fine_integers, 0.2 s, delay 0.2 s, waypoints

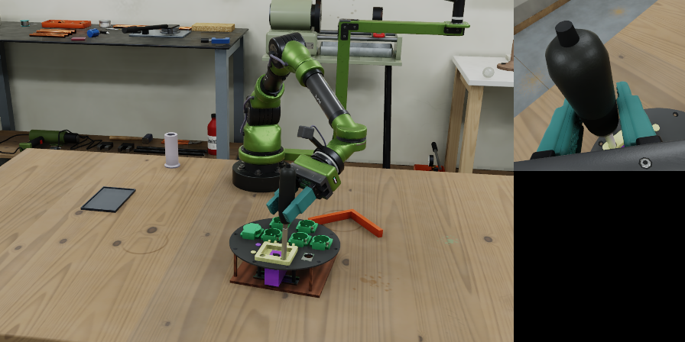R 592 123 946, 65 -57 -50, -65 -76 2, 36. Camera 1726 242 1466, -92 -14 -36, -15 99 1
59187,12304,94592,22976,-8271,13165,3607

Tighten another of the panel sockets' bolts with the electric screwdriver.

60705,14519,94284,22102,-6259,11806,14
